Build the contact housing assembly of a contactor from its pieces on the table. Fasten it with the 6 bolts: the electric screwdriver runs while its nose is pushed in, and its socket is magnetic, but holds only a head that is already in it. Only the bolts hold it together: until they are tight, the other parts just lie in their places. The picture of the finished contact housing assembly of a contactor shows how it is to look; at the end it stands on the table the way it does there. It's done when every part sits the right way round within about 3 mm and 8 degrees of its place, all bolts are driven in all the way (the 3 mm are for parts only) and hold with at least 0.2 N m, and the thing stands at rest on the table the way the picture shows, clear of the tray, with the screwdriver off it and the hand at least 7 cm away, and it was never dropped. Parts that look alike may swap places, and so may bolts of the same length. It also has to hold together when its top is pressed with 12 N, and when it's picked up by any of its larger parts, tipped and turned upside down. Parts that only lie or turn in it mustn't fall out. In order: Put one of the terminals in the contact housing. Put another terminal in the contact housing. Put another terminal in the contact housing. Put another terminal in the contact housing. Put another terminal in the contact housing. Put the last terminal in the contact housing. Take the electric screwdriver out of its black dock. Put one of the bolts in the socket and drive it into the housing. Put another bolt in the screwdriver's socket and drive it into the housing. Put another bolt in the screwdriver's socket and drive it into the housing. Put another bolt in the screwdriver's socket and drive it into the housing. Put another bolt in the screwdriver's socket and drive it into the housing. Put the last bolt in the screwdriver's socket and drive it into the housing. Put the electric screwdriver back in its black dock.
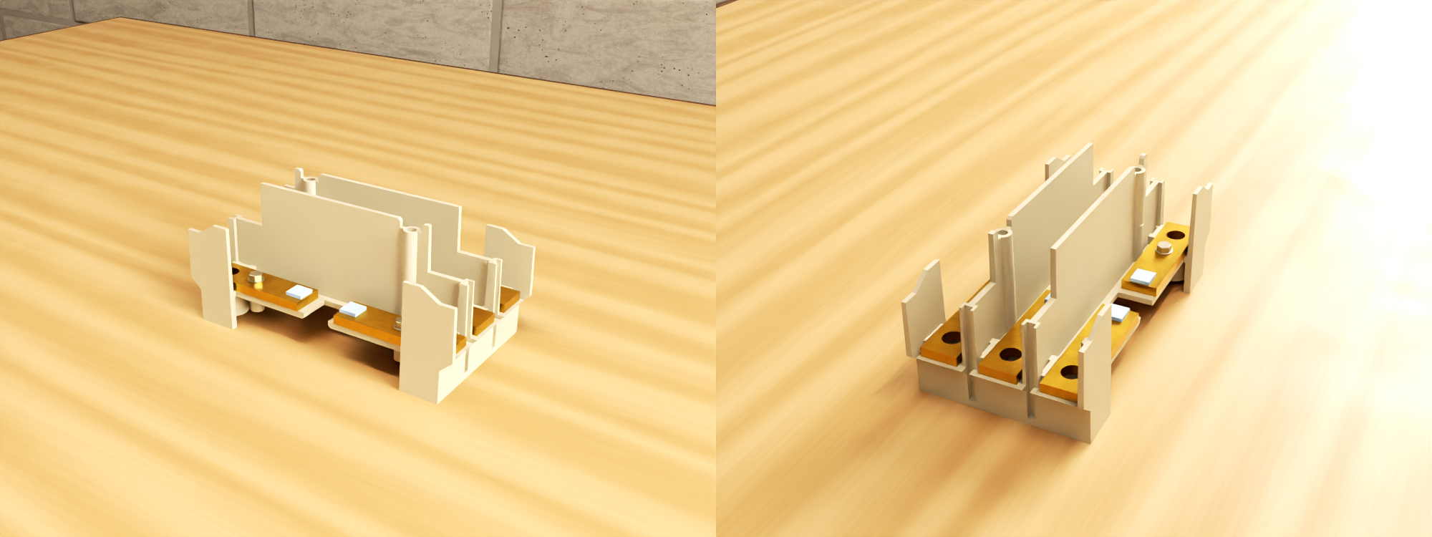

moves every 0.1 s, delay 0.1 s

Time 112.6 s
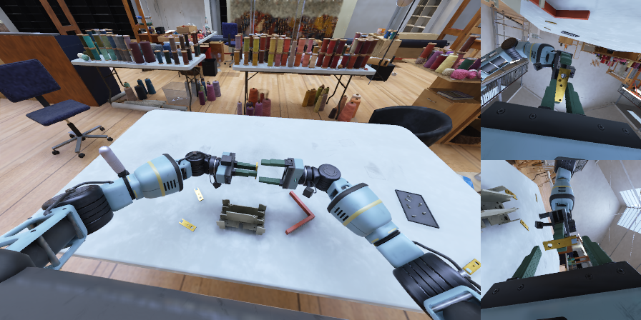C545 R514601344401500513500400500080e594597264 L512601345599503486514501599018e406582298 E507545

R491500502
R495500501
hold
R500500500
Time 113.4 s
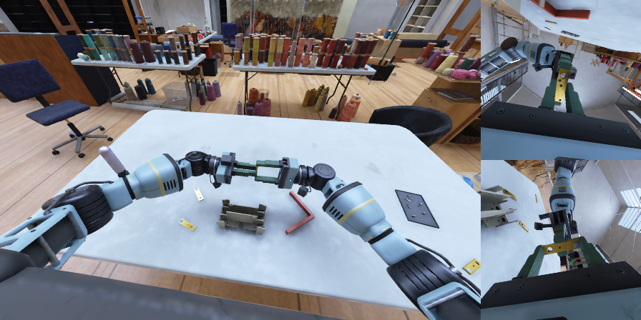C545 R510601345401500512500400501068e591597265 L512601345599503486514501599018e406582298 E507545

hold
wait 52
L500501500500500500516
hold
hold
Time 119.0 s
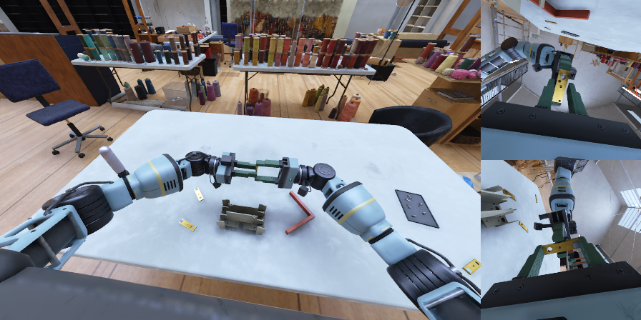C545 R510600345401500512500400501068e591597265 L512601345599503486514501599032e406582298 E507545

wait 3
R501501500500500499500 L499500500
R503501500 L495500501
R506502499500500496500 L488499502
R507506496499500490500e518488500 L478496503
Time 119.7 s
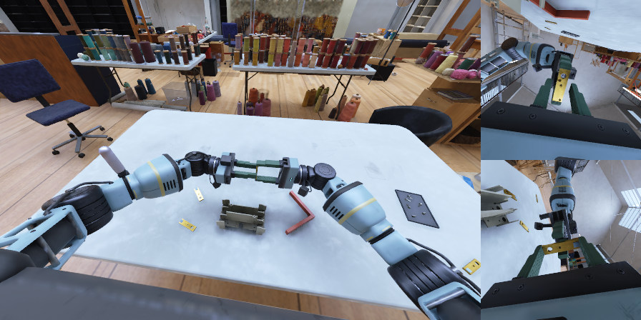C545 R511601345401501512500400501068e592597265 L511601345599503486514501599034e405582298 E507545

R505509493498500482500 L471492503500500501503
R501513490496500474500 L468483501499500504500
R499516488495500469500 L468473498497500506495
R499517488495500467500 L471465498496500507500e469466498
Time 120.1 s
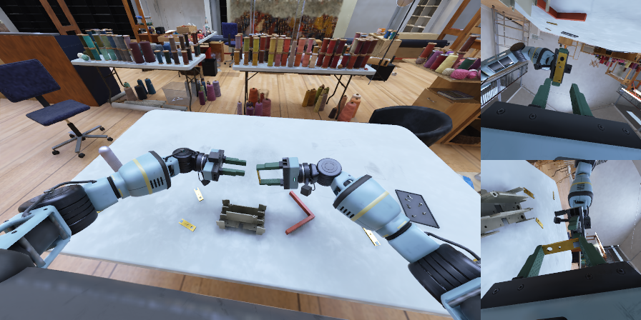C545 R513604342403520512480402503068e601589267 L502599346599505487513501599037e397578296 E507545

R499517488495500466500 L474462498496499508500
R500516489496500466500 L473464497495499510500
R500514489496501466500 L468472495494499511500
R501513489495501466500 L461486493494499513500
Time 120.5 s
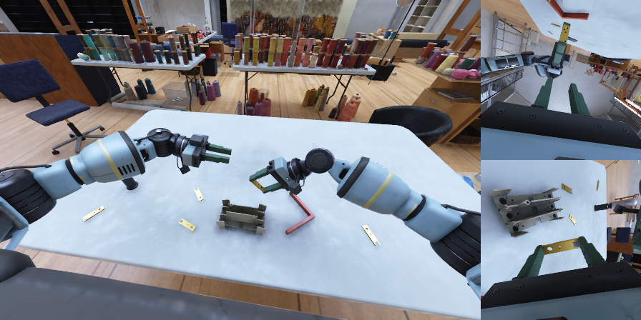C545 R512612336429569508431428510068e604572276 L488582345598517487511510599032e384563294 E507545

R502513489495501466500e471469528 L455499493493498515500
R503512489495501467500 L450507494493497516500
R503510488496500469500 L448511494493496517500e478478480
R501509487497500475500 L450512495492496517500
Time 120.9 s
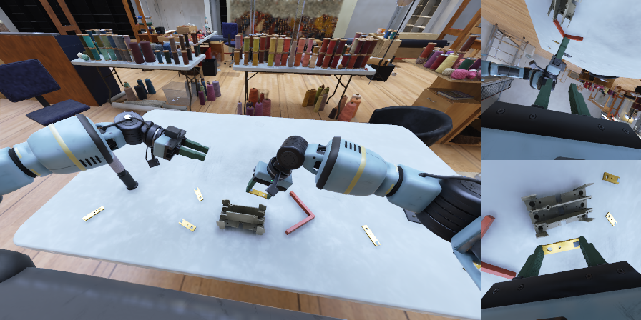C545 R513618332471596503405471515068e592559287 L469579342592537488504521598032e373552287 E507545

R499508488498500482500 L452512495492496517500
R498507490499500490500 L451514494493495518500
R497504493499500496500 L449513493494494518500
L449513492494493517500
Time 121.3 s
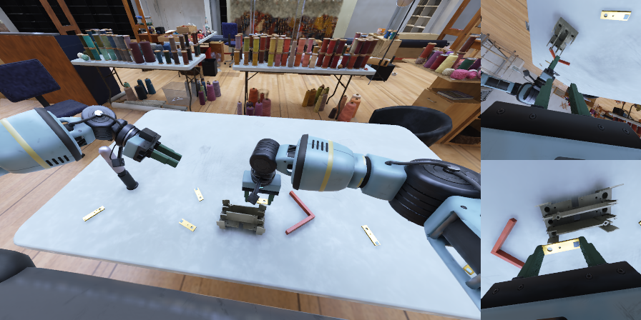C545 R512622327499600500401499516068e581556292 L447585340581558489490531595032e365545278 E507545

L449513492494493517500
L449513493495493517500
L449512494495492517500
L449511494496492517500e492493485
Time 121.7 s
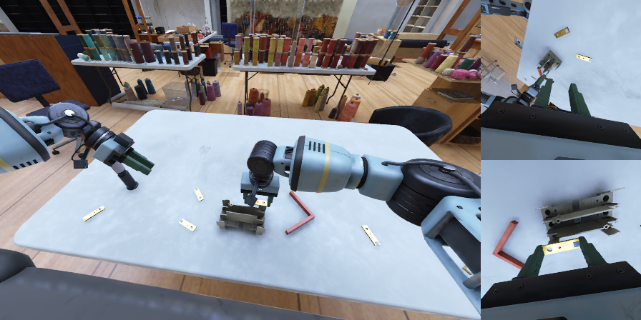C545 R512622326500600499401500516068e580556292 L425591336565576492472534590032e360543270 E507545

L450511494496491517500
L449511493497491517500
L448512492497491517500
L447512493498490517500
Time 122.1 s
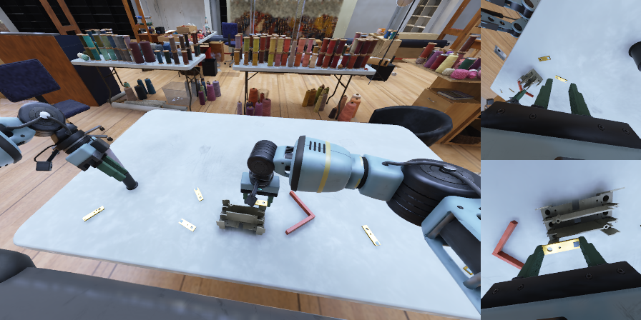C545 R512622326500600499401500516068e580556292 L402595334545589494452529583032e356541263 E507545

L449513494498490517500
L453516493499491515500
L459521493500492513500
L465529495500493511500
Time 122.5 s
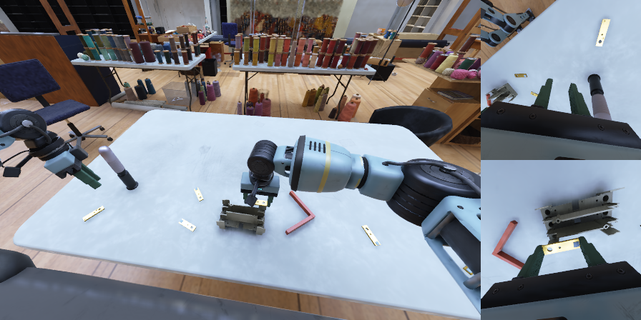C545 R512622326500600499401500516068e580556292 L380601331523597497435518574032e354541257 E507545

L470537497500494510500
L473543497500495508500
L475546496501496507500
L476546496501496507500
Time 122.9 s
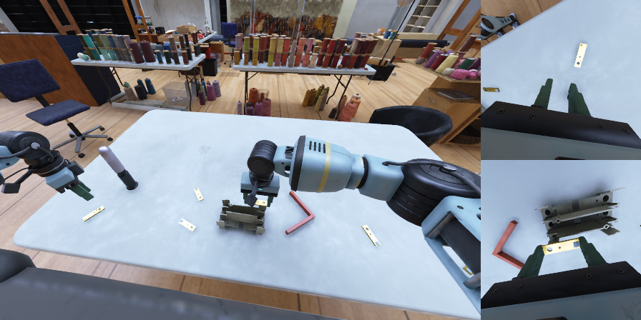C545 R512622326500600499401500516068e580556292 L366616329509600498426508567032e353543255 E507545

L479542496501496506500
L482536497501497504500e504504509
L485528499
L490518500500500501500
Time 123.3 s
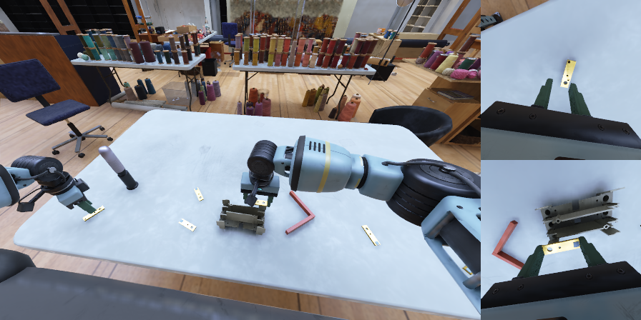C545 R512623326500600499401500516068e580556292 L357636328501600499422501563032e355547258 E507545

L494512499
L497503501
L499501500
hold
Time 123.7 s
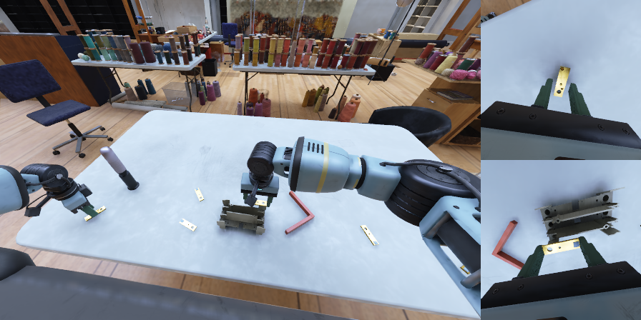C545 R512623327500600499401500516068e580557293 L354642328500600499422501563032e356549261 E507545

hold
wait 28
R500501500
R500504501500501500500
R500508501
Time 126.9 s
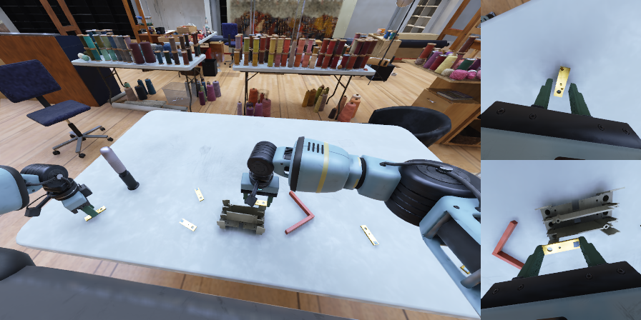C545 R512624327500600499401500516068e580557293 L354642328500600499422500563032e356549261 E507545

R500510501
R499511500
R499510499
R500509500
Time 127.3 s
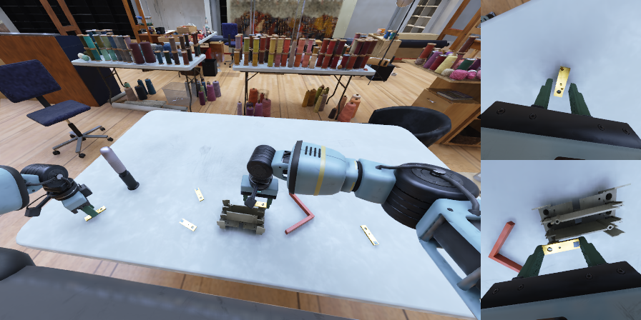C545 R512628327500600499401500517068e579559292 L354642328500600499422500563032e356549261 E507545

R500510501
R500511501
R500514501
R500516501
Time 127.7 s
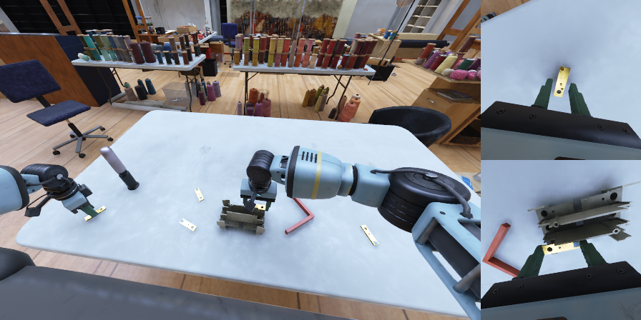C545 R512632327500600499401500516068e578562292 L354642328500600499422500563032e356549261 E507545

R500514500
R500510501
R500507501
R500506500
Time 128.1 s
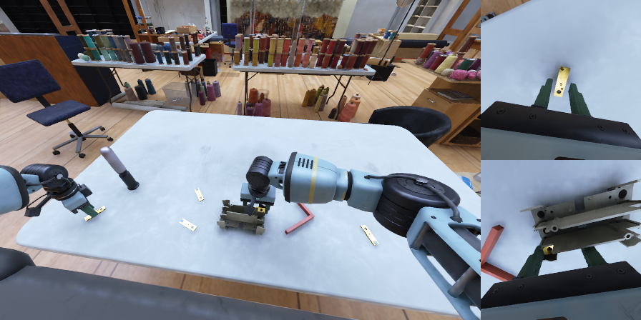C545 R512637327500600499401500517068e577565291 L354642328500600499422500563032e356549261 E507545

R500504499
R500502498
R500502499
R500502500
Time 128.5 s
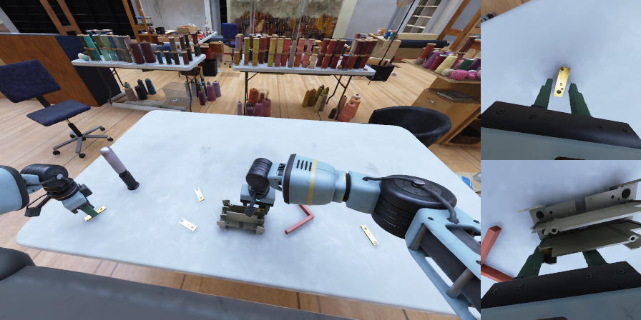C545 R512639327500600500401500516068e577566291 L354642328500600499422500563032e356549261 E507545

R500503500
R500503499
hold
hold
hold
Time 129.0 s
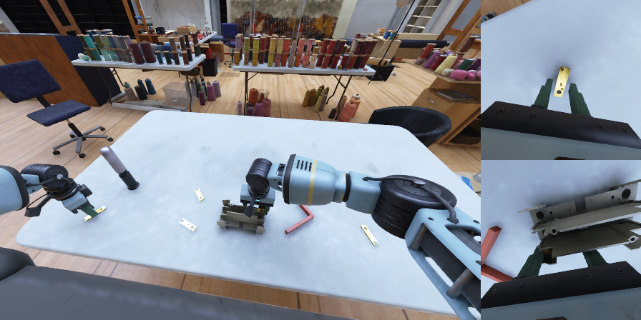C545 R512639327500600500401500516068e577566291 L354642328500600499422500563032e356549261 E507545

hold
hold
hold
hold
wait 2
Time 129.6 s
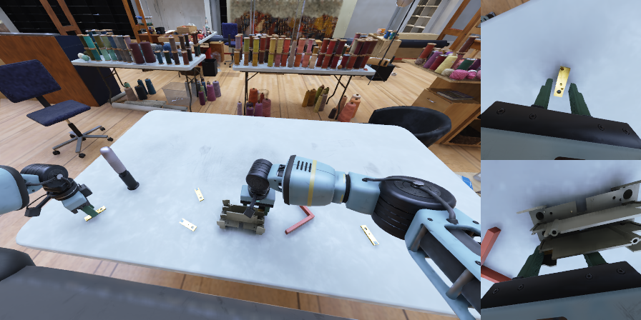C545 R512640327500600499401500516068e577566291 L354642328500600499422500563032e356549261 E507545

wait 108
R500500500500500500514
R500500500500500500509 L500504500
L500508500
L500509500
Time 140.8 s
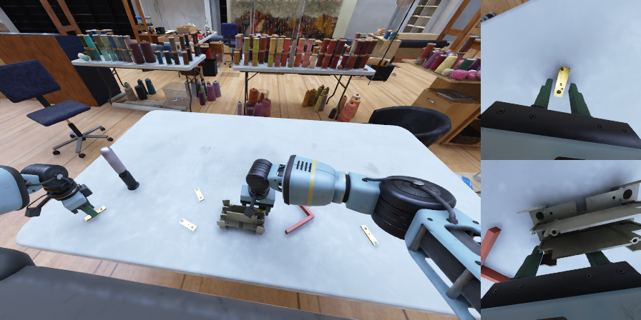C545 R512640327500600499401500516081e577566291 L354643328500600500422500563032e356549261 E507545

R500499500 L500508500500500500477
R500496500 L500506500
R500491501
R499482501e503488503
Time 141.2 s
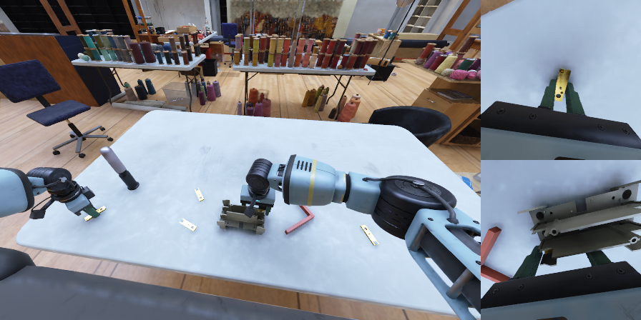C545 R512639327500600499401500516077e577566291 L354646328500600499422500563019e357550263 E507545

R499474500
R500469499
R500467499500500501500
R501468501500500504500 L499498500
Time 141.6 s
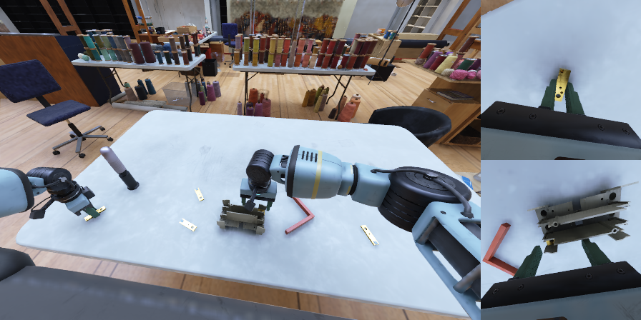C545 R512629327500600500401500516077e579560292 L354646328500600499422500563018e357550263 E507545

R502472503501500509503e519488496 L500493500
R503480506502500517500 L503481501500501499500
R504486509503499524500 L507470501500501498500
R506492510503499529500 L514462501499502496500
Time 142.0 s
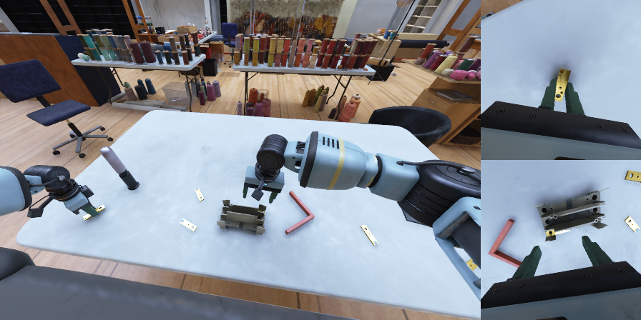C545 R512617328486599502402486516080e588556290 L355642328501600499423501563018e356549261 E507545

R508492512504500532500 L520457501499504494500
R508493513505500533500 L524454502499505493500
R507491513505500533500 L526453503499504493500
R507490513505500533500e518530472 L529456504500505492500
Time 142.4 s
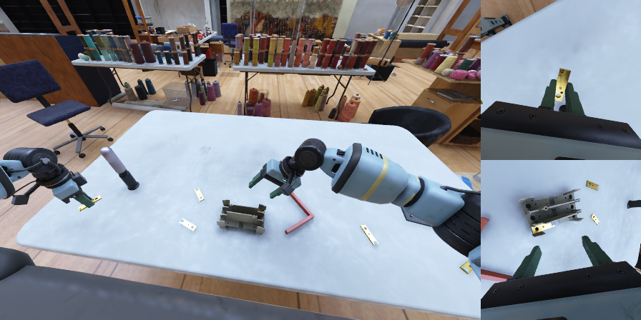C545 R515613333444582507419443513080e604567279 L362624329508600499426507567018e354545257 E507545

R508489513505499533500 L533461504500506491500
R510489513505500532500 L538469505499507488500
R510488512505500532500 L544477506500508486500
R507488511505500531500 L548484506501509485500
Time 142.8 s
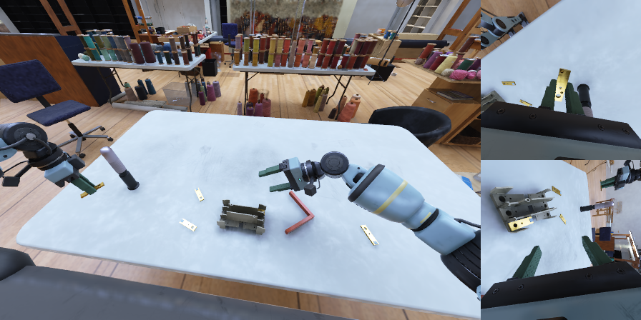C545 R519608339412546512455411507080e608581267 L376607331521598497434517573018e354543256 E507545

R504488509504500529500 L549487506501509484500
R496491508503500522500 L550488507501509484500
R489495507502500514500 L550489507502509484500e506499516
R487497504501500507500 L552488507503509483500
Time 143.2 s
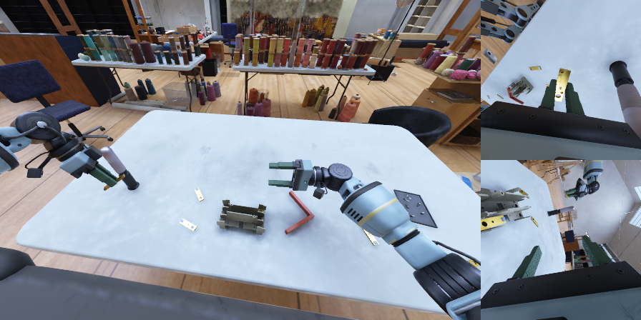C545 R522604343401510514491400502080e600594263 L395601333540592494448528580018e356544262 E507545

R489499502 L553487506504508483500
R493499501 L554488505504508483500
R497501500500500500500 L554489505504508483500
L553487506505507483500
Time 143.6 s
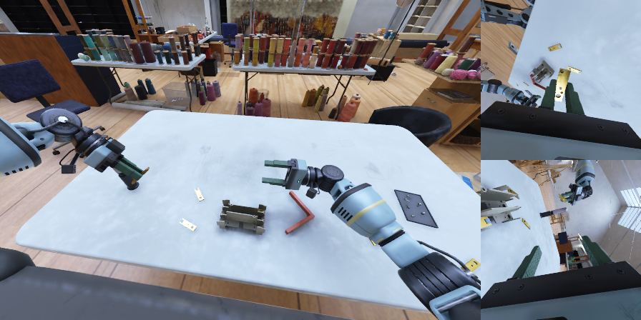C545 R517602345401500514500400500080e596596264 L421595335562578491469535588018e359544269 E507545

L552485507506506483500
L551486508506506483500
L551488510506506483500e516508522
L551489509506505483500
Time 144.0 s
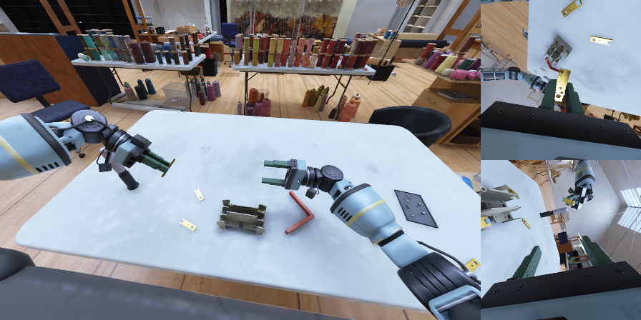C545 R517602345401500514500400500080e596596264 L444589338579560489487533593018e364548277 E507545

L552489507507504483500
L551488505507504483500
L550485505507504483500
L550486505507503483500
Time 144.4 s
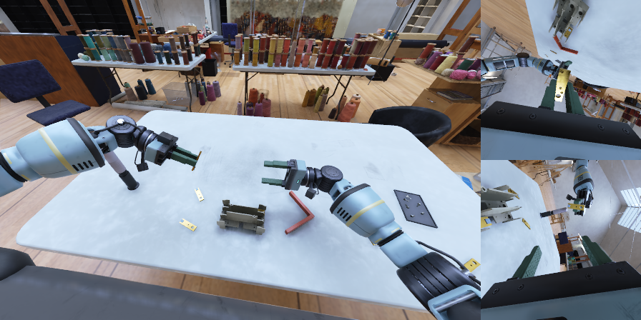C545 R517603345401500514500400500080e595596264 L463586341590543488501527596018e372554286 E507545

L550490504507502483500e525520517
L544500505507502485500
L537511506507501487500
L532525506505500488500
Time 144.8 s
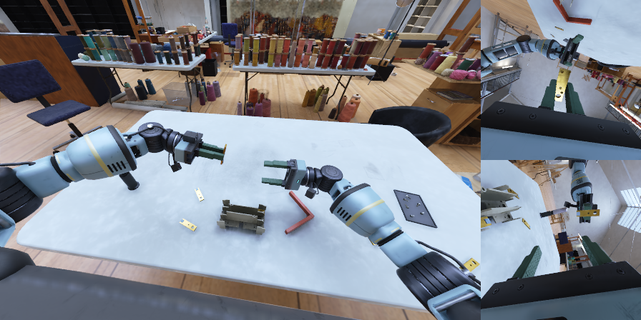C545 R517603345401500514500400500080e595596264 L485581343597520487511515598018e383563293 E507545

L529535506504500490500
L527538503504500491500
L527535501504500492500
L527527499503500494500
